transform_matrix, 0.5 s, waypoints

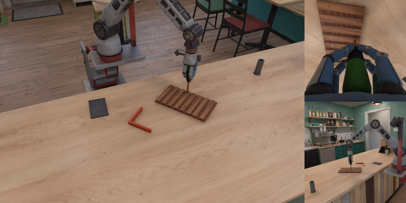R 806 322 151, 0 3 -100, -68 73 3, 7, tips 20 -10 145, 18 13 146, -18 12 145, -18 -11 145. Base. Camera 1757 -284 928, -70 28 -66, 38 93 0
matrix: -0.729 -0.684 -0.003 0.806 -0.684 0.729 0.033 0.322 -0.020 0.027 -0.999 0.151; gripper: 0.007; thumb: 0.020 -0.010 0.145; index: 0.018 0.013 0.146; middle: -0.018 0.012 0.145; ring: -0.018 -0.011 0.145
base: 0.000 0.000 0.000

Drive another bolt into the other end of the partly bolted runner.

matrix: -0.729 -0.684 -0.002 0.805 -0.684 0.729 0.033 0.323 -0.021 0.026 -0.999 0.147; gripper: 0.000; thumb: 0.018 0.003 0.139; index: 0.019 -0.009 0.135; middle: -0.017 -0.008 0.134; ring: -0.017 0.010 0.135
